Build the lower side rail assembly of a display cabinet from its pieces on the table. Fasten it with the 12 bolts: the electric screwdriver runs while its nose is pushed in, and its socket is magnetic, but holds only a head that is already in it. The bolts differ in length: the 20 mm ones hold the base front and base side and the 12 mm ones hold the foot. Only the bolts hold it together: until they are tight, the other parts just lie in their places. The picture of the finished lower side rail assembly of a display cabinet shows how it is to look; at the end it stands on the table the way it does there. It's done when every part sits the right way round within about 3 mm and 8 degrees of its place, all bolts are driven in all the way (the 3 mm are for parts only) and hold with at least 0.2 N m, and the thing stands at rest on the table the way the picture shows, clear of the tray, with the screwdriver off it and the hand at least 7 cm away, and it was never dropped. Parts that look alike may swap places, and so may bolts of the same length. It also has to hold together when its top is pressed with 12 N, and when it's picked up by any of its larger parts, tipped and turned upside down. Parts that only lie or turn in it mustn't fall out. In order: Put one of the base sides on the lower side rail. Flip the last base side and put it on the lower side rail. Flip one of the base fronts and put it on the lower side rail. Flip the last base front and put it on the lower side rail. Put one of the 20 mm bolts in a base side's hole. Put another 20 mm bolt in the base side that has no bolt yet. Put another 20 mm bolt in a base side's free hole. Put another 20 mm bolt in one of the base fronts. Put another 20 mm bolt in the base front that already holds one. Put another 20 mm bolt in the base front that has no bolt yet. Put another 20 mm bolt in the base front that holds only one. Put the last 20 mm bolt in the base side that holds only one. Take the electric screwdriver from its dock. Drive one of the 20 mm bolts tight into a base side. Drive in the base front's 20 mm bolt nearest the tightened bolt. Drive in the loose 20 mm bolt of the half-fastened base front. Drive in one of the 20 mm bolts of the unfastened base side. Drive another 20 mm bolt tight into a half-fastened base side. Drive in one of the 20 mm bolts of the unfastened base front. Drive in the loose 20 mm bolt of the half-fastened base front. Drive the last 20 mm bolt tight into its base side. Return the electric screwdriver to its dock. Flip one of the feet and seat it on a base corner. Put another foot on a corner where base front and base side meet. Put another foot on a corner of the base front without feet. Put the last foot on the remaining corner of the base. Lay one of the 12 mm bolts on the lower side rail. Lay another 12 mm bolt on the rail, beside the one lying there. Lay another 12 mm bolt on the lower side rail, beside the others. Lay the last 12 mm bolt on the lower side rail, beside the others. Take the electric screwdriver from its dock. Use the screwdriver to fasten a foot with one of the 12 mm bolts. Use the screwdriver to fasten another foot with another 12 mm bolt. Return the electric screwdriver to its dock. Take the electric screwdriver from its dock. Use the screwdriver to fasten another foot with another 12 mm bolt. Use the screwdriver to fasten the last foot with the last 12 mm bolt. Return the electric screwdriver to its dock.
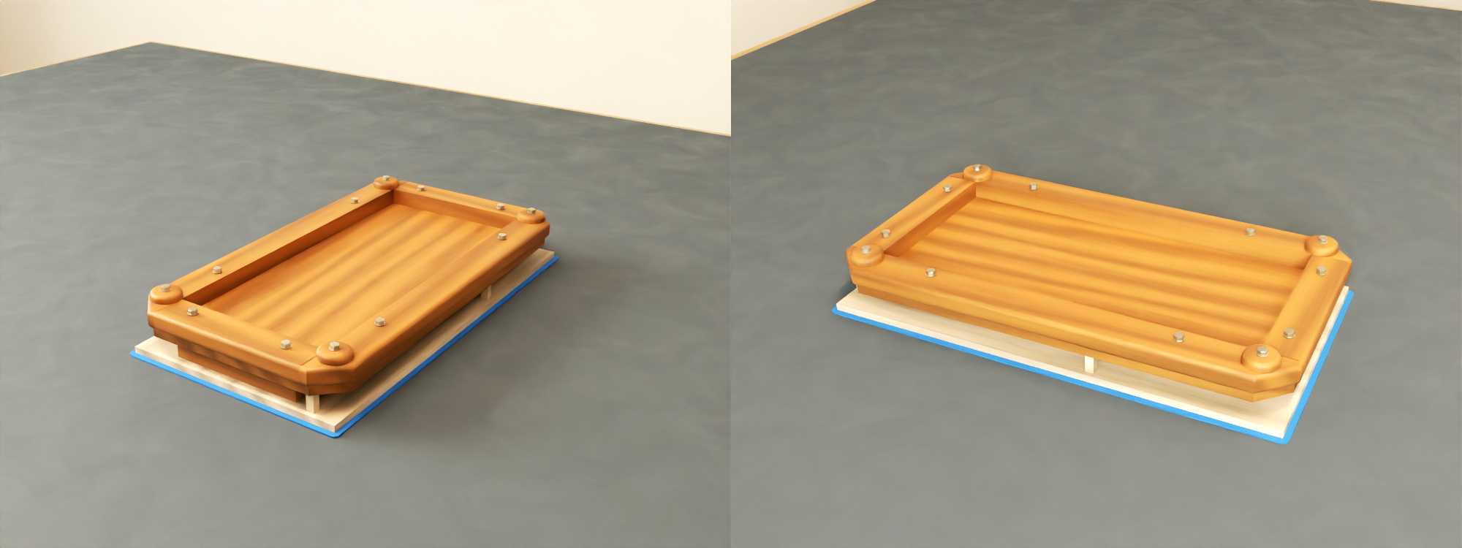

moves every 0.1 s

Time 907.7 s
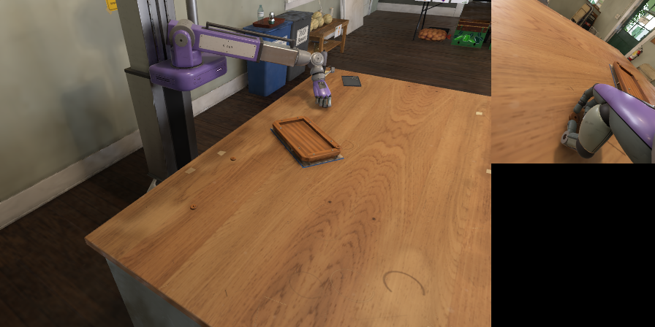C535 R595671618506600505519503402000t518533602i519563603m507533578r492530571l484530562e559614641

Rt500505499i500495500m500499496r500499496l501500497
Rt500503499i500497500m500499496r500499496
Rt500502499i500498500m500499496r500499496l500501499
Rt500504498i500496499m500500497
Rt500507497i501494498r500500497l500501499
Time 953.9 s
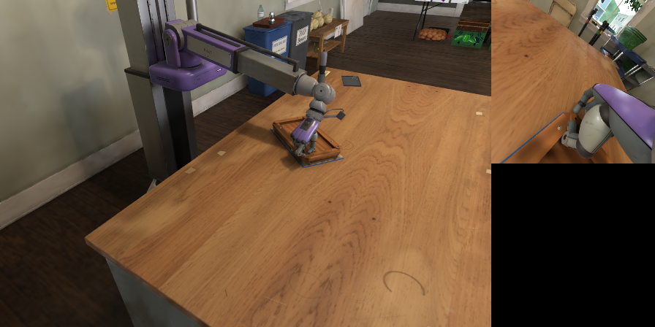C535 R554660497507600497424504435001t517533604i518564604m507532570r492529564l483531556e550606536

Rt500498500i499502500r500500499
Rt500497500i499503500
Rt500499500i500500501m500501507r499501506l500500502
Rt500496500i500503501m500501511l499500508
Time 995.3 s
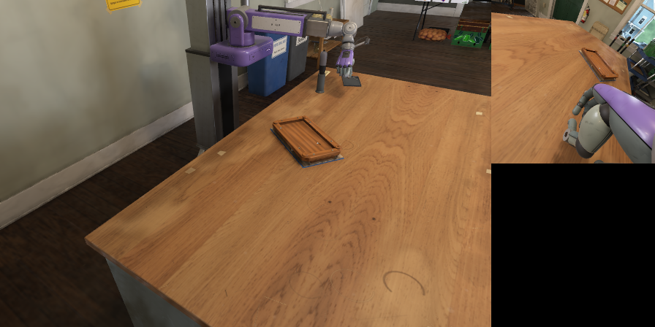C535 R629643645520598498455508411000t518536604i519560604m506536587r492532578l482532570e604591679

R523501548500499500500
R523503547
R524506546500499501500
R523510547500499501500
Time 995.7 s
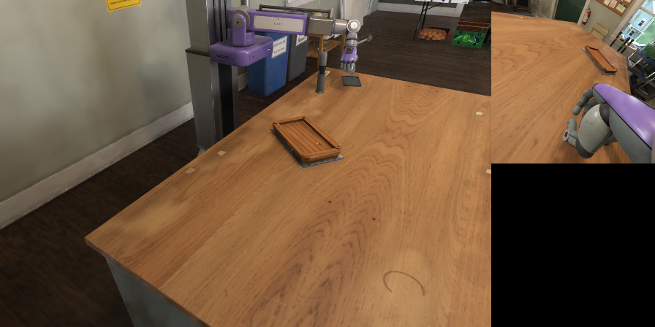C535 R639645665519598497456506410000t518536604i519560604m506536587r492532578l482532570e613593695

R522513547500499502500
R521516545500499502500
R521518544500499503500
R521520544499499503500
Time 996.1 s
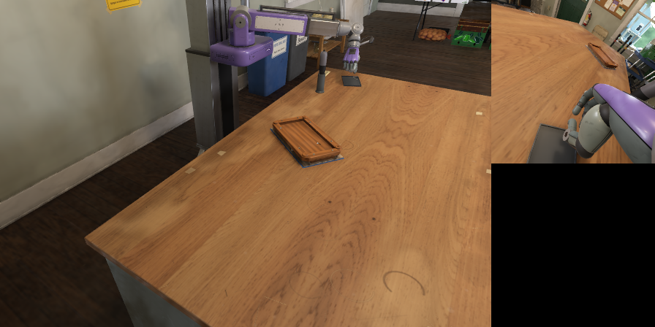C535 R648653684515599496457503410000t518536604i519560604m506536587r492532578l482532570e623599711

R521521544499497503500
R520521543500495503500
R518521539501495503500
R515519533501495503500
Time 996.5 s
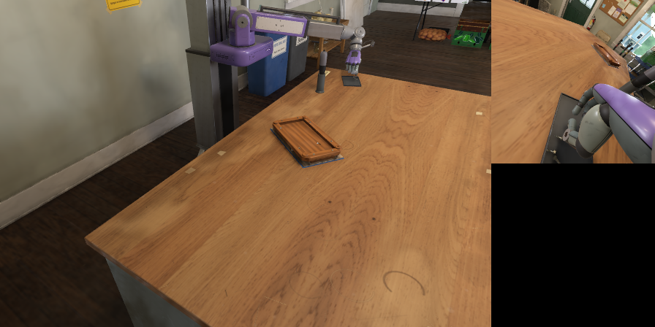C535 R656662701510599496462500408000t518536604i519560604m506536587r492532578l482532570e632607727

R510518523500496502500
R504517511
R501512503
hold
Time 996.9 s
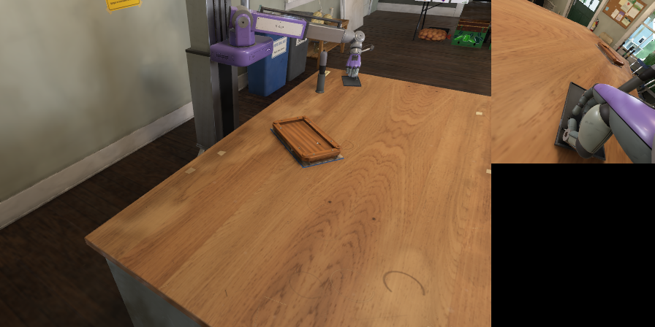C535 R658668706509599496464499407000t518536604i519560604m506536587r492532578l482532570e635613732

R499500500
hold
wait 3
R499500499500499500500
R499503499501498499500
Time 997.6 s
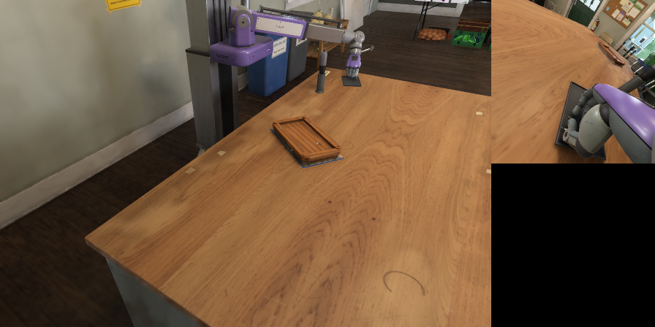C535 R658668706509599496465500406000t518536604i519560604m506536587r492532578l482532570e635614732

R499505499501498499500
R499506499
R500504499500499500500
R500503500
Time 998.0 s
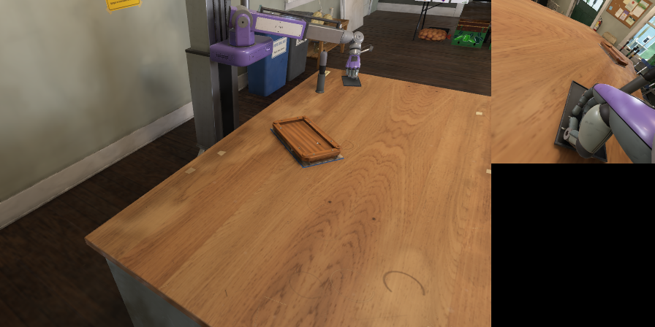C535 R658669705510599498467501406000t517538602i519560604m506536587r492532578l482532570e634614732

R500502500
Rt500497503
Rt500496503
R500501499
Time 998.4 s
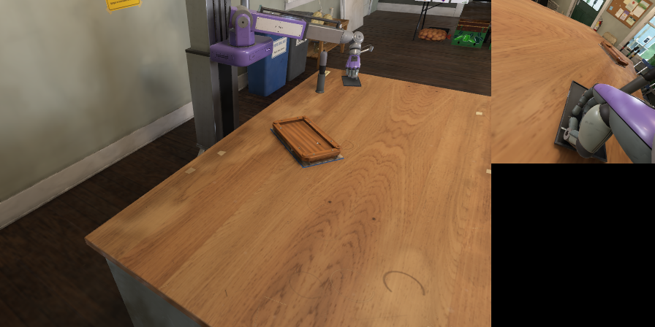C535 R658669705511599498467501406000t517538602i519560604m506536587r492532578l482532570e634614732

Rt500500502i500498499
Rt500501500m500500499r500499499
Rt501503499i501496498m500499496r500499496l501499497
Rt501504498i501495498m500498496l502499496
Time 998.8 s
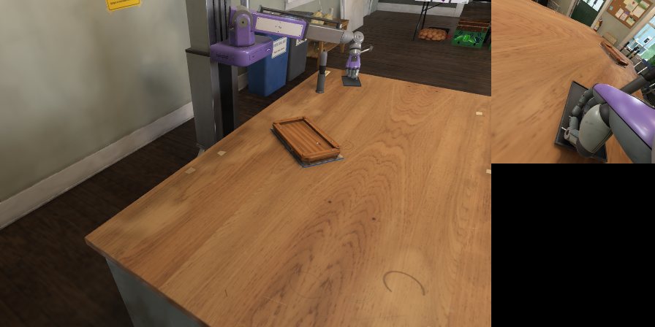C535 R658669705510599498467501406000t517540602i519557603m506536585r492531577l482532569e634614732

Rt501503500i501497499m500498496r500499496
Rt501503500i501497499m500498496r500499496l502499496
Rt500503500i500497499m500498496r500499496l501499496
Rt501503499m500499496r500499496l501499496
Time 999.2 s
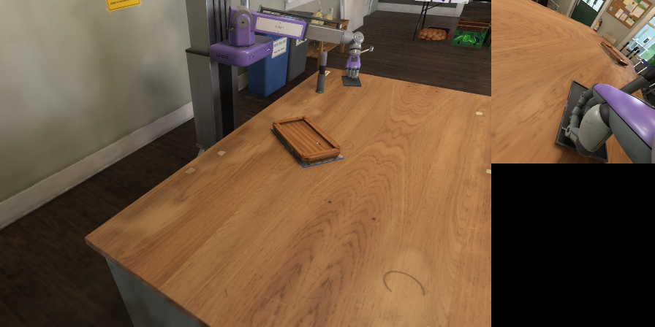C535 R658669705510599498467501406000t518542602i520555602m506533580r492530573l483531564e634614732

Ri500497498m500499496r500499496l501499496
Rt501503499i501496498m500499496r500499496l501500497
Rm500499496r500499496l500500497
Rm500499496r500499496
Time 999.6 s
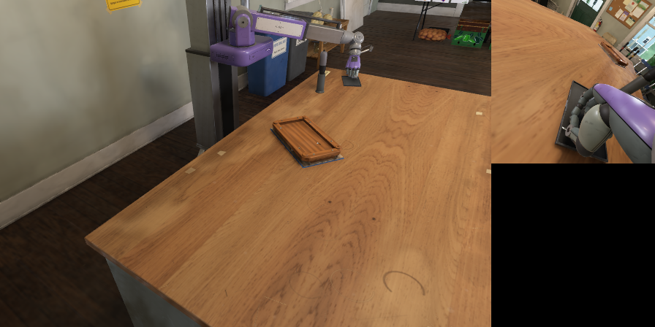C535 R658669705510599497467501406000t518543602i520554602m507532575r492529568l483530559e634614732

Rt501504499m500500496r500499496l500501498
R499498500r500500496
R499497500t500503499i500497498m500500497
R499496500m500500498
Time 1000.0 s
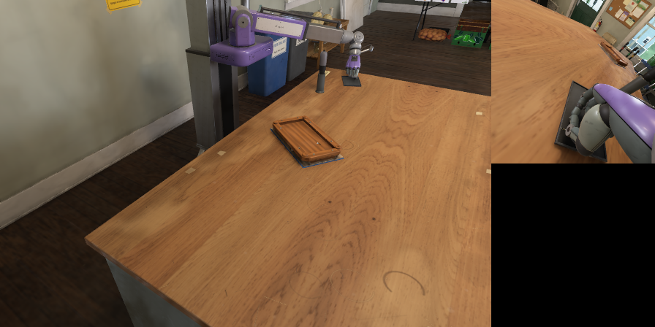C535 R658669705510599497467501406000t518543602i520554602m507532571r492528565l483531557e634614732

R500496499m500501500r500501498
Rt501503499i501496498m500501500
hold
R499499500
Rt501504498m500500499
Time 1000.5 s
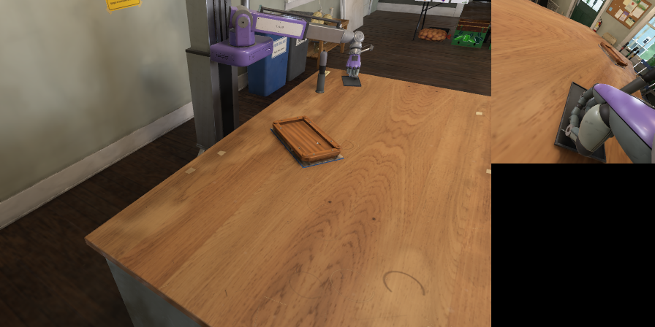C535 R658668705510599497467501406000t518543602i520554602m507533571r492529564l483531557e634613732

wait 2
Rm501500500
Rt500501500i500499499m500500505r499500503l501500504
R499498500t500495502i499504501m500501511r499501506l500501509
R499496500t500493502i499506502m499504511r499502512l500500510
R499495499m499504512l499501510
